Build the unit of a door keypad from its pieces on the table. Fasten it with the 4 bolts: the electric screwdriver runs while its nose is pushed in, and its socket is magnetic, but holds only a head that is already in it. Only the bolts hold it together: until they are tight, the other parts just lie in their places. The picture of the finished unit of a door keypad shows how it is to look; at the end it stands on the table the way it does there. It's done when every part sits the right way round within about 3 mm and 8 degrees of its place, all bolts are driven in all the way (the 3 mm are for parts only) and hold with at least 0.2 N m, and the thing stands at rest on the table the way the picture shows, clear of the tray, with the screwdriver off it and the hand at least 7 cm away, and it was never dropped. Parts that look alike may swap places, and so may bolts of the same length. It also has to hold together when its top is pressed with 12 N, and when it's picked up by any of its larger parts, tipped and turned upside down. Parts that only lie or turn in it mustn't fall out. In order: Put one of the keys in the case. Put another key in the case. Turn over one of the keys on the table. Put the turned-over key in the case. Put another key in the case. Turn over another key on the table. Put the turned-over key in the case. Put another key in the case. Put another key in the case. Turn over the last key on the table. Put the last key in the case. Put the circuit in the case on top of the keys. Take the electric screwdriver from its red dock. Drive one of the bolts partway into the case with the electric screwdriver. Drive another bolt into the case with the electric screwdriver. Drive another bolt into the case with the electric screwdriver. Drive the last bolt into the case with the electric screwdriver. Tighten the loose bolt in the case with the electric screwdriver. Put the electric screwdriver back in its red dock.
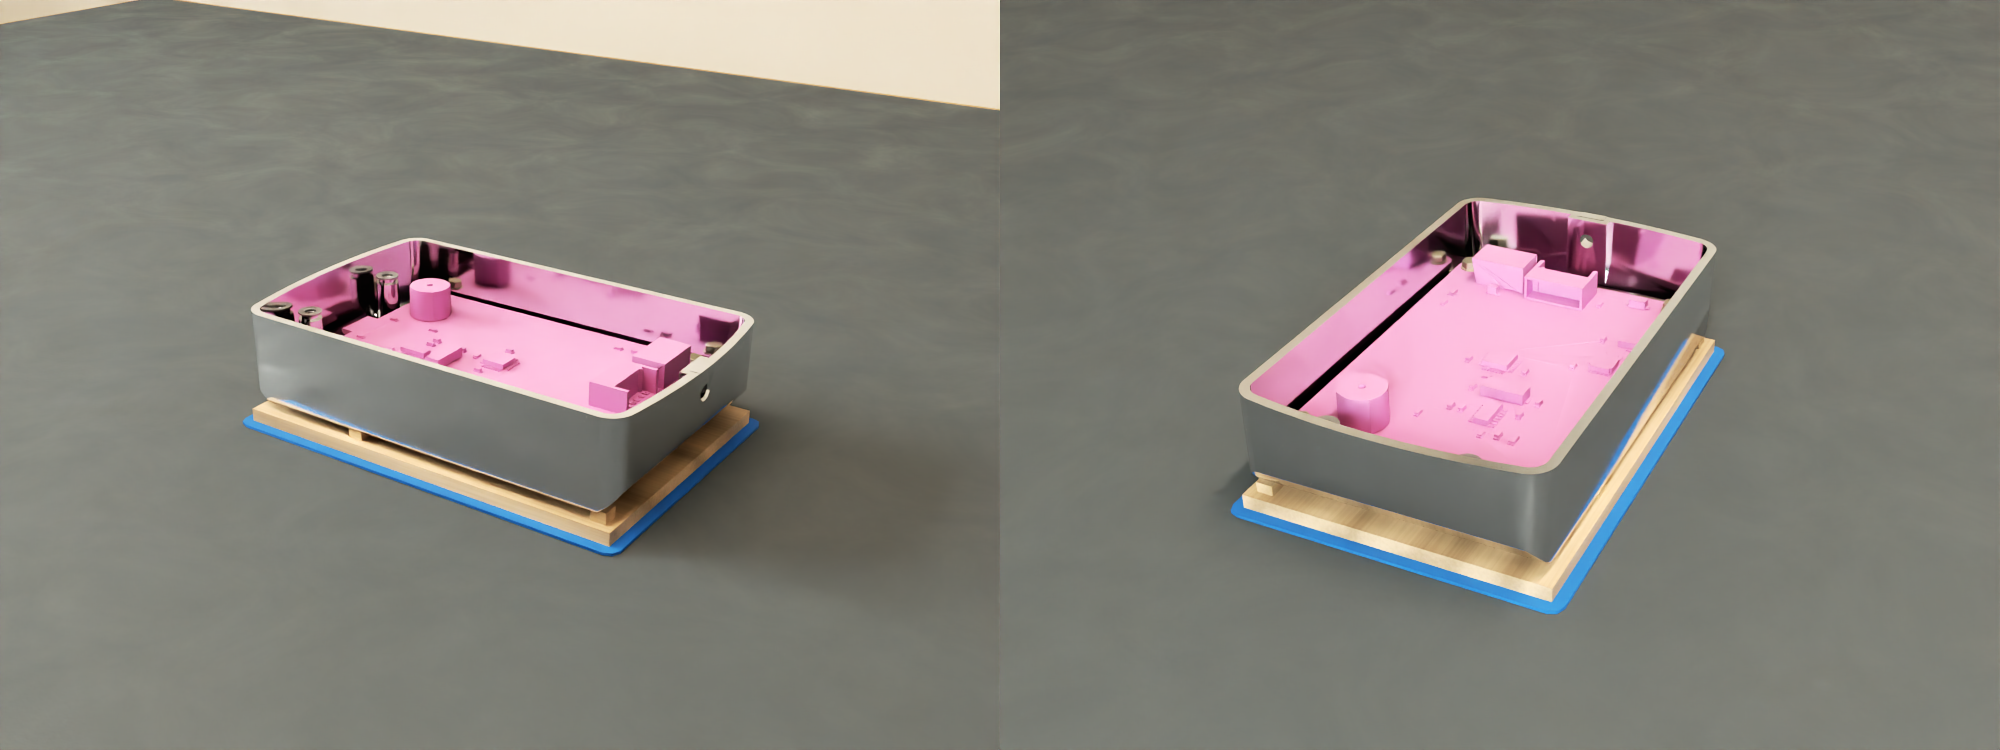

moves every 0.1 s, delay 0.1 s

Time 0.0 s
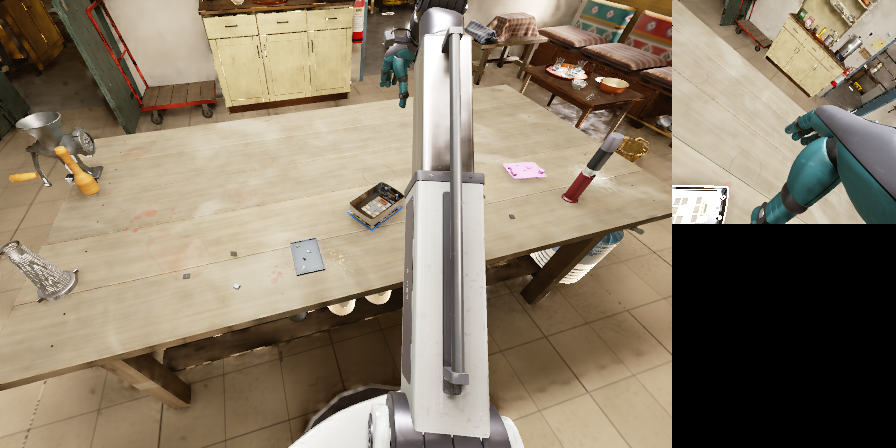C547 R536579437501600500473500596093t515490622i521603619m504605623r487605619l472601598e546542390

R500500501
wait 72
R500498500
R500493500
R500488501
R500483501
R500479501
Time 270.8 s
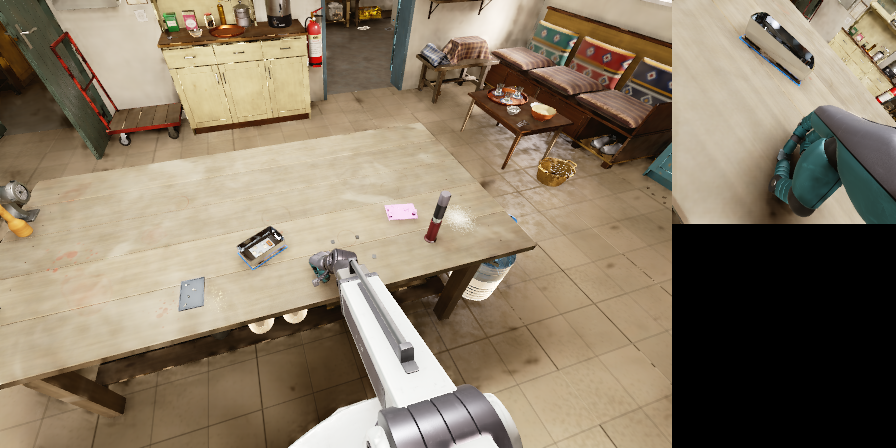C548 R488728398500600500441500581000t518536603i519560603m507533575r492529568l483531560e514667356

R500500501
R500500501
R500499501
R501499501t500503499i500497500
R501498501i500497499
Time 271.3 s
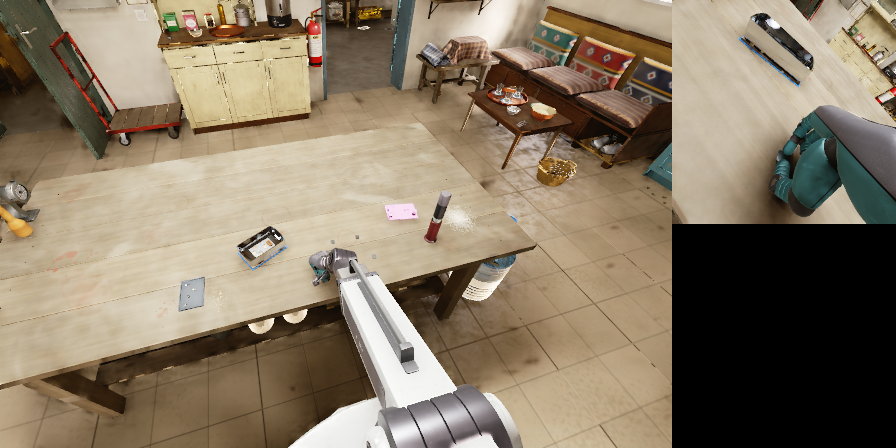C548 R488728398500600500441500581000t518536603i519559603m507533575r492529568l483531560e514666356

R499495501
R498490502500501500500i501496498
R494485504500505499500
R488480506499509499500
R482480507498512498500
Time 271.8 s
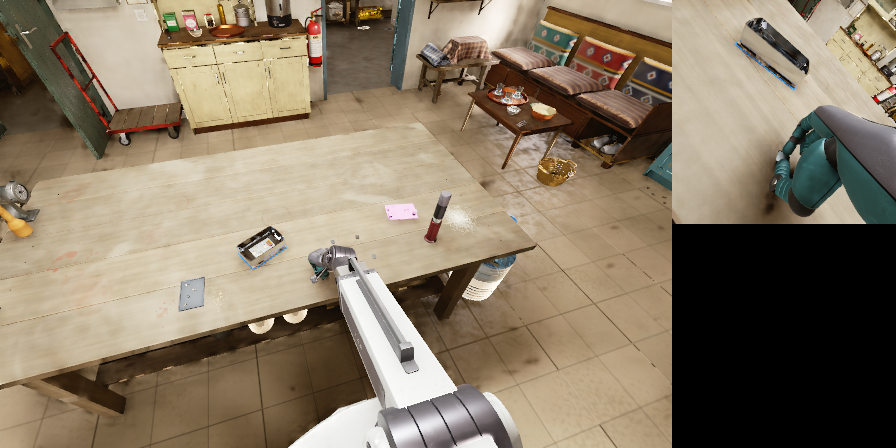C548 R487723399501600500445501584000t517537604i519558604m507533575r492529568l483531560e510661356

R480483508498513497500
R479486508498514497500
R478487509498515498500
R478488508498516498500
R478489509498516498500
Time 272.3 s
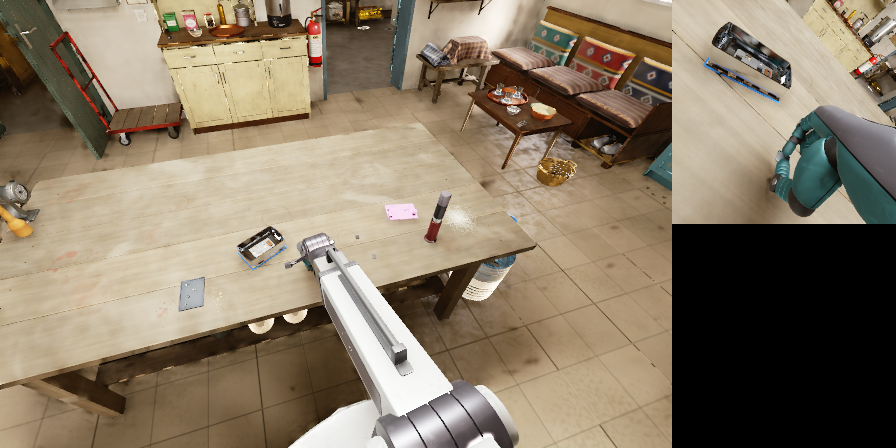C548 R477715402504600496466506594000t517537604i519558604m507533575r492529568l483531560e498655358

R478490509498516498500
R478491510497515499500
R479492509497515499500
R479493509497515499500
R479495508497515498500
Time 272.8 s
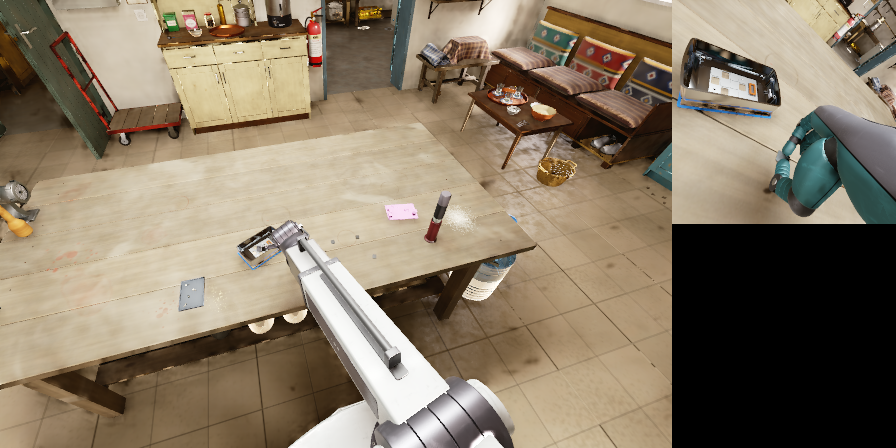C547 R462704402505599489497511599000t517537604i519558604m507533575r492529568l483531560e476645360

R479496508497515498500
R478497509497515499500
R478498510497515500500
R478500509497515500500
R478501509496515500500
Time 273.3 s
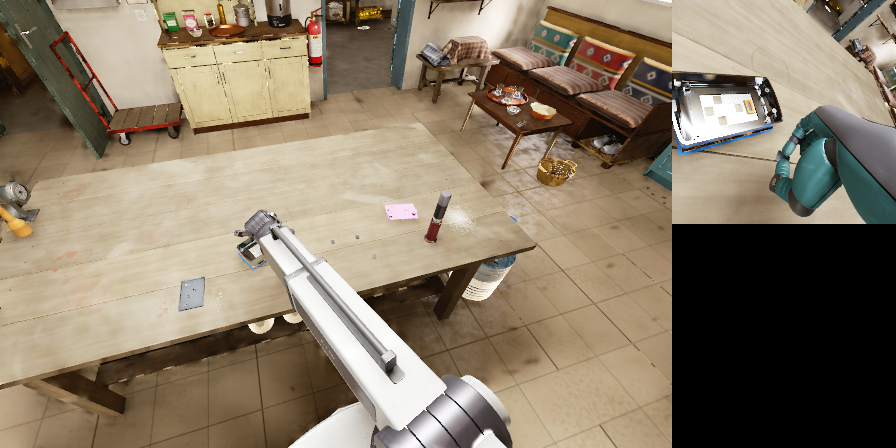C547 R451703406504599484521515596000t517537604i519558604m507533575r492529568l483531560e462643366

R478502508496515500500
R479503509497515500500
R480504509497515500500
R480505510496515500500
R479506509496515500500
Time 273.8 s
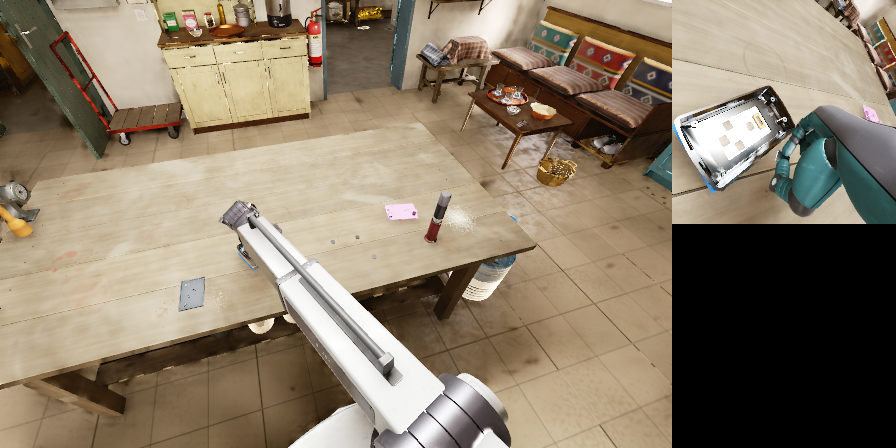C547 R440704410498597478547520586000t517537604i519558604m507533575r492529568l483531560e447644376

R479507509497515501500
R480508509497514501500
R481509509497513501500
R485508507497511501500
R491506505498507501500
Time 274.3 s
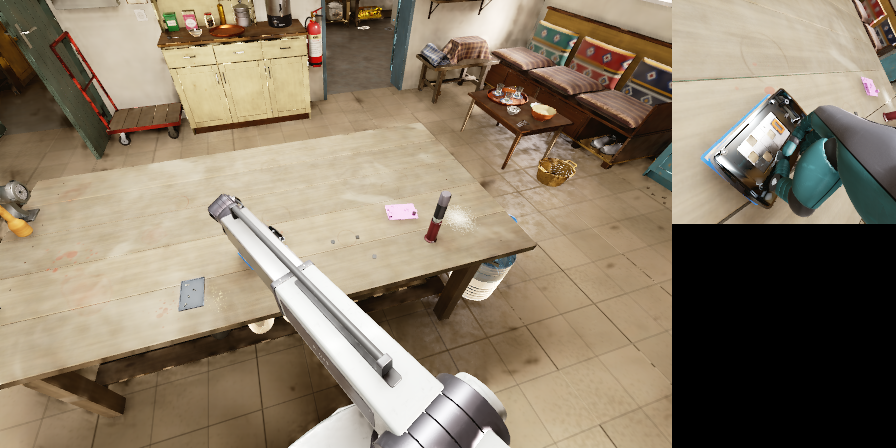C547 R428707414491596474568526569000t517537604i519558604m507533575r492529568l483531560e433647386

R496503503499504501500
hold
hold
hold
hold
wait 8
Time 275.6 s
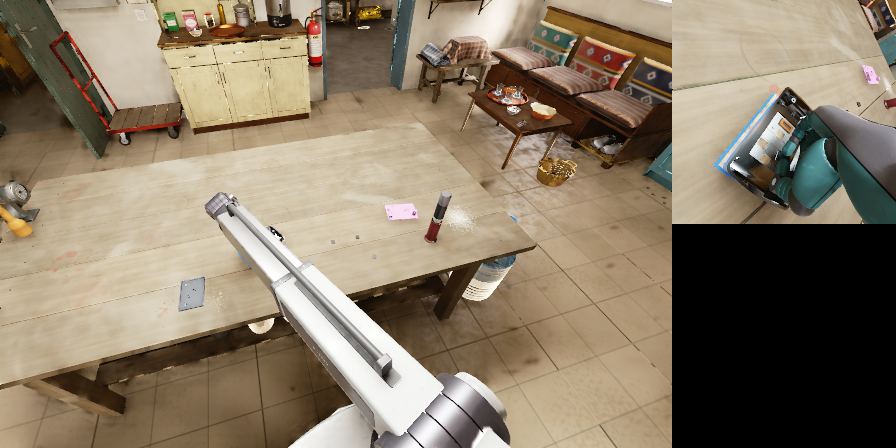C547 R425709415488595473572527563000t517537604i519558604m507533575r492529568l483531560e431648389

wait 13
R500502500
R500508500
R501514500
R501519500
R501519500
R501514500
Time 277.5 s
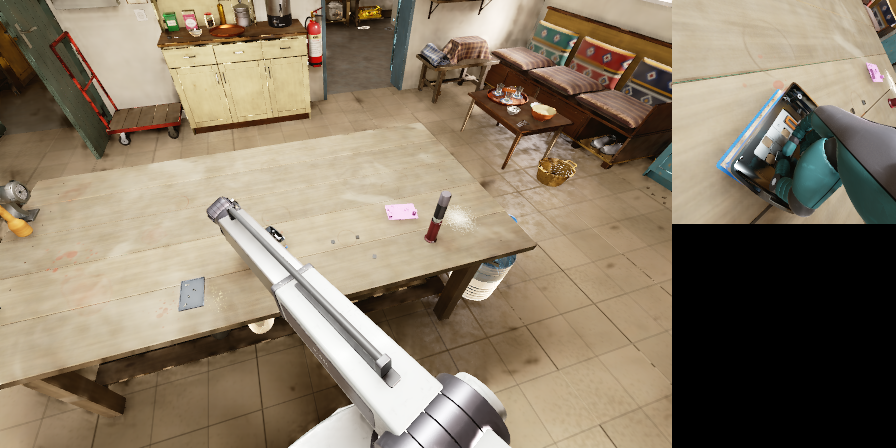C547 R425714415488595473572527563000t517537604i519558604m507533575r492529568l483531560e431653389

R501507500
hold
hold
R501500501
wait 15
R501501501
R501503501
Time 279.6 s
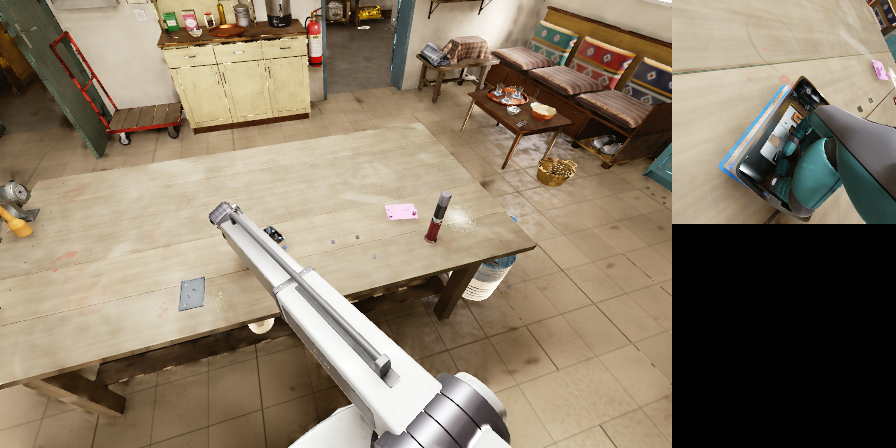C547 R426719415488595473572527563000t517537604i519558604m507533575r492529568l483531560e431657389

R501505501
R501504501
R501503501
hold
hold
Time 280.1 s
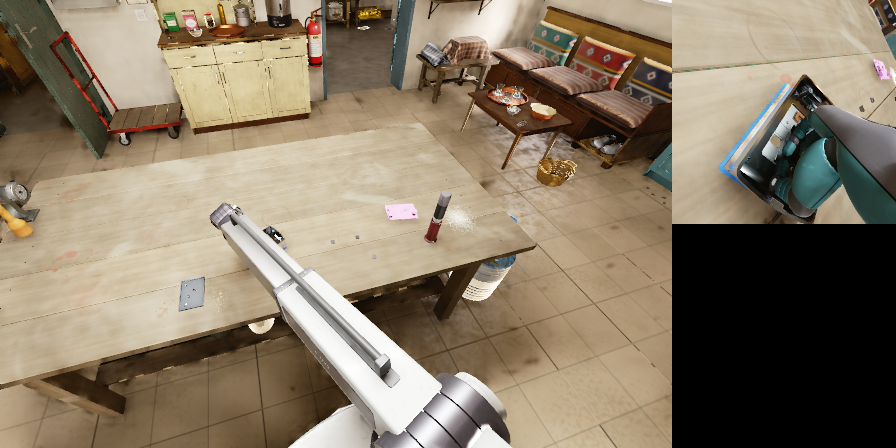C547 R426720415488595473572527563000t517536604i520557603m507533575r492529568l483531560e431658390

Ri500498500
Rt501504497
hold
Ri500499500
Rt500502499r500500499
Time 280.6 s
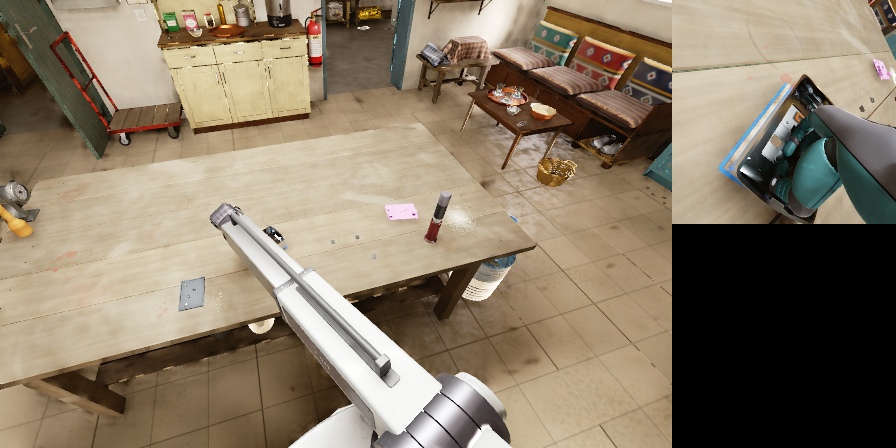C547 R426720415488596473572527564000t517536605i519557602m507533575r492529568l483531560e431658390

Rt500499500i500500499r500500499
Ri500501500r499500500
Rt500499500r499500500
Rt500498500i500502502r500500499
Rt500497500i499504502r500500499
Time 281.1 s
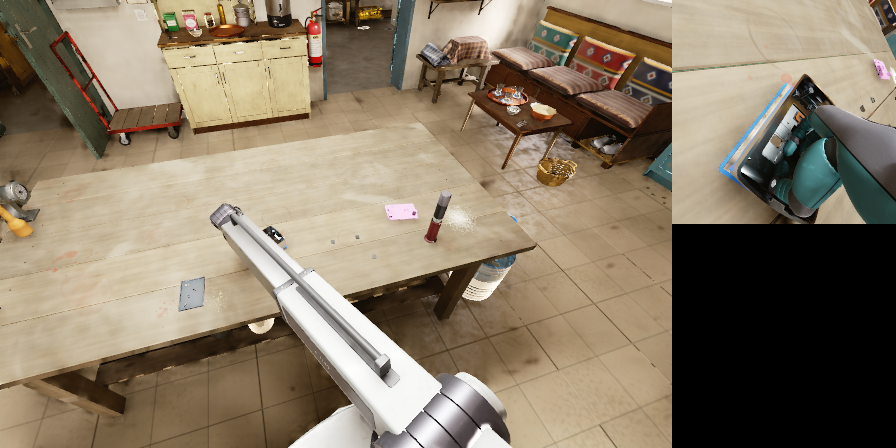C547 R426720415488595473572527563000t517535605i520556601m507533575r492529569l483531560e431658390

Rt500495501i499506502
Rt500498500i499507503
Rt500498500i499507503
R500501500t500498500
R500501500t500497500i498507504
R500500500i498507504
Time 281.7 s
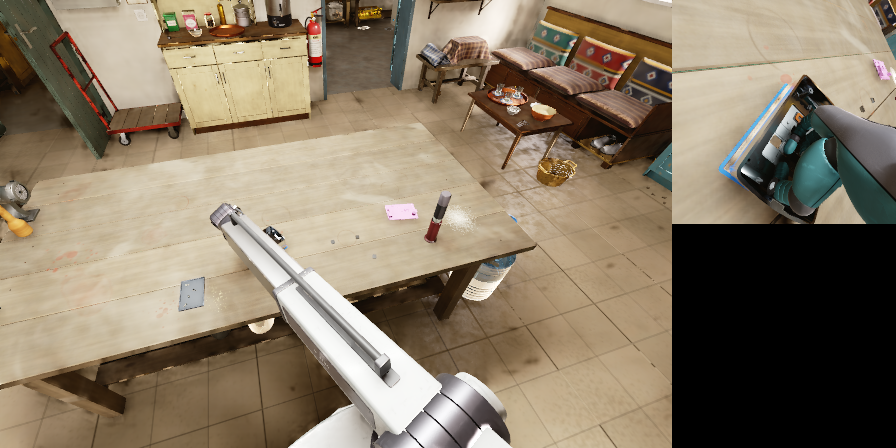C547 R426720415488595473572527564000t517533604i519559602m507533575r492529569l483531561e431658390

R500499500t500496501i498507504
R500497500t500495502i498508504
R502490500i498509504m500501503r500501503l500500502
R505482501t500494501i498509504r500501506
R511475500t500492500i499504501m500500507r500501507l499501508
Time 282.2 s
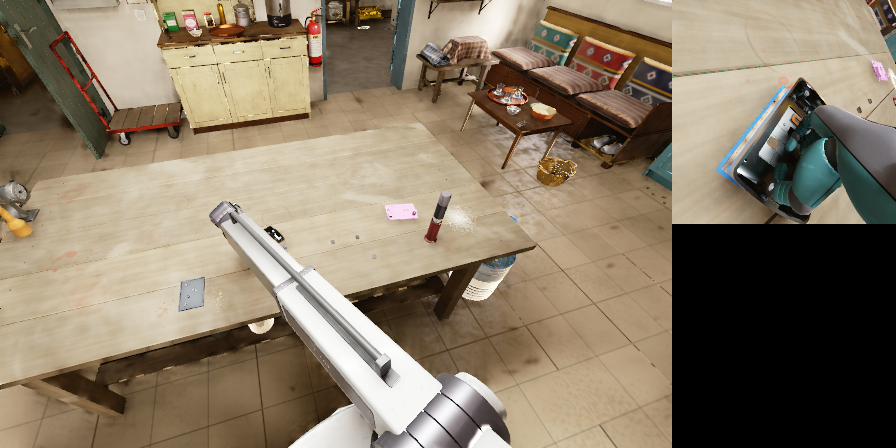C547 R426717415488595473572527563004t518531605i517568606m507533576r492529570l483531562e431656390

R519472500t500496500i500499499m500501507r499501505
R521476500t500500499m500503508r499501503l499502506
R518483500m500501503l500501502
R511492500m500501503r500501501l500501502
Rt500501500m500501502
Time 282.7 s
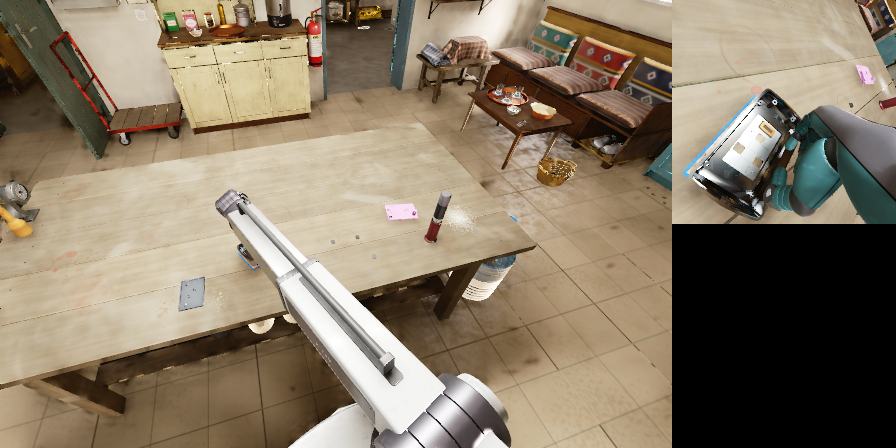C547 R435706415488595473572528563010t518527604i517569606m507535585r491531578l482532569e439645389

hold
hold
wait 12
R503499501
R509499502501500499500
R519499503502500499500
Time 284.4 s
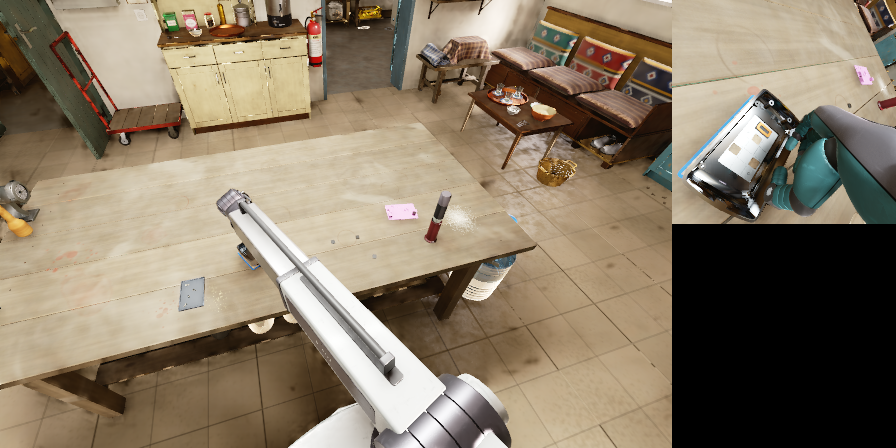C547 R435706415488595473572527563010t517527604i517569606m507536587r491532578l482532570e439645389

R531498505503500499500
R541497508504500498500
R546498510505500498500
R549500511506500497500
R549501511506500497500
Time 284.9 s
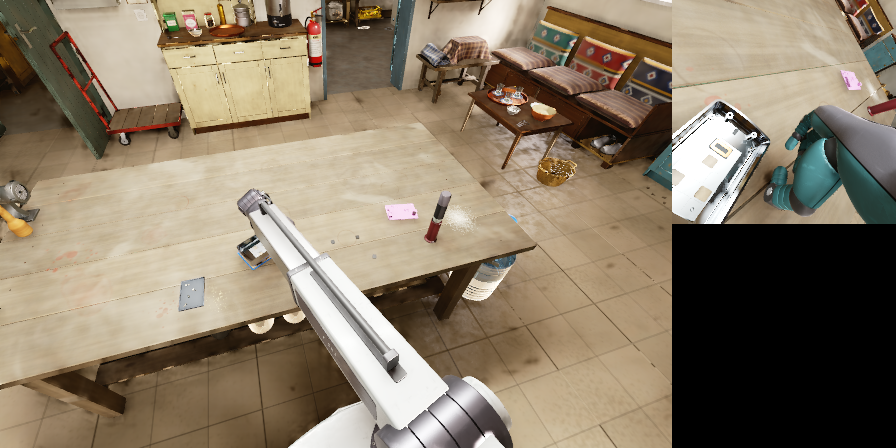C547 R454705419491597479573521565010t517527604i517569606m507536587r491532578l482532570e453645388

R548503510505500497500
R548505510505500498500
R548507511505500497500
R548509510506501497500
R548511510506501497500
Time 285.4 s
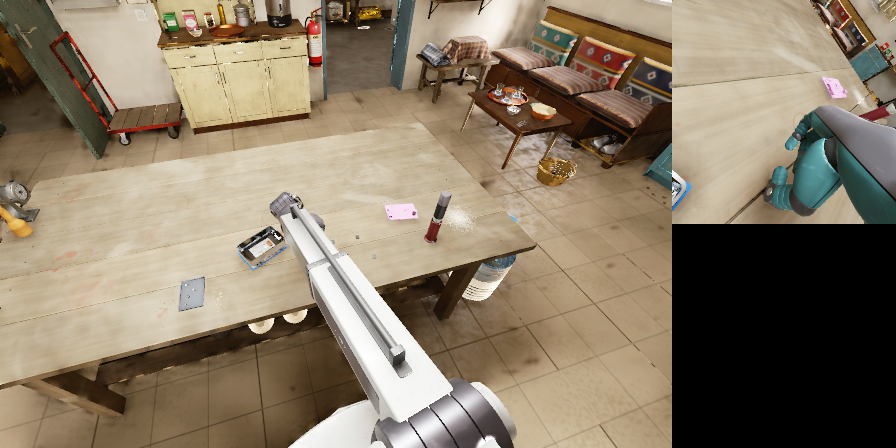C547 R479707425495599489574511567010t517528604i517569606m507536587r491532578l482532570e473648387

R548512509505500497500
R547513509505500498500
R544514509505500498500
R538513509504500498500
R527511508503500498500
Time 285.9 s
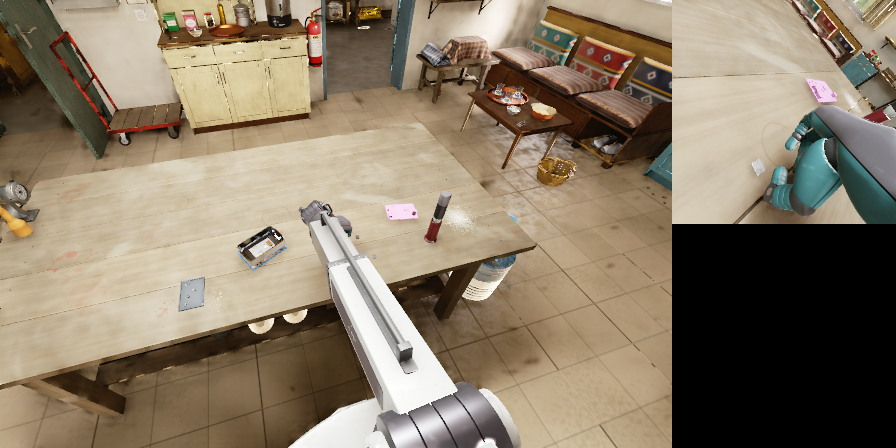C548 R506719434499600497574503567010t517528604i517569606m507536587r491532578l482532570e495660391

R516507505
R507503503502501499500
hold
hold
hold
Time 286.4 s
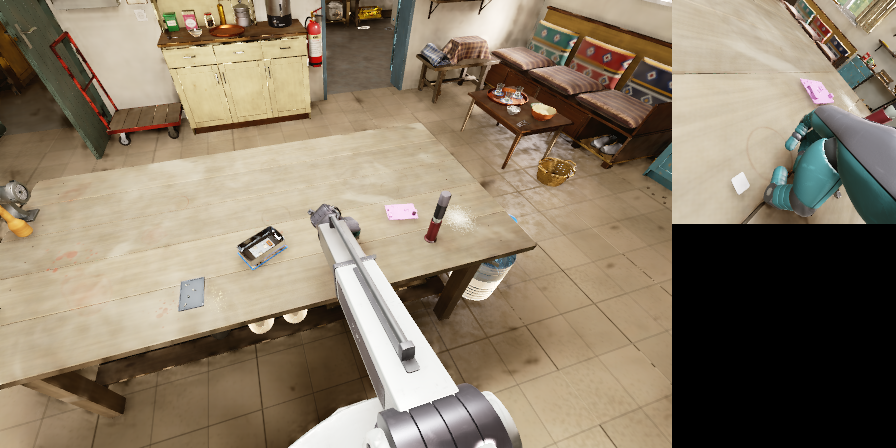C548 R512721436501600500575499566010t517528604i517569606m507536587r491532578l482532570e501663391

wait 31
R498498500499503500500
R495495499499506500500
R491493497500511500500
R488494496500516500500
R485498496500518500500
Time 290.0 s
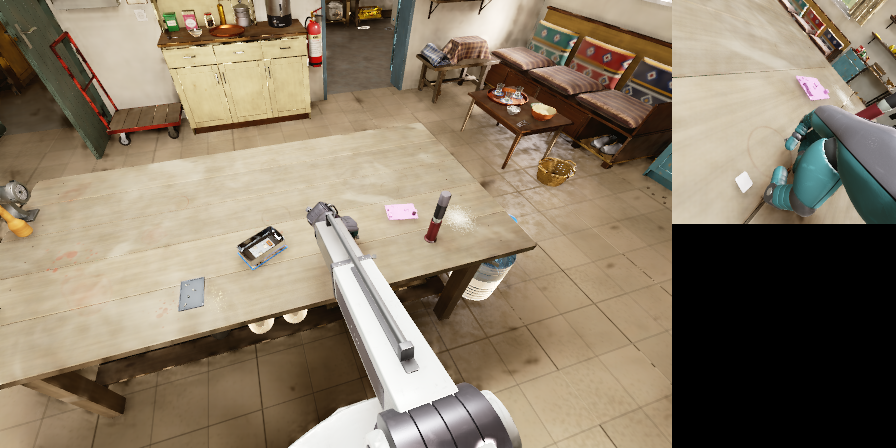C548 R510719435500600500580500560010t517527604i517569606m507536587r491532578l482532570e498662393

R485503496500519500500
R486509495500519500500
R487513495499518500500
R490513497499513500500
R493510499499509500500
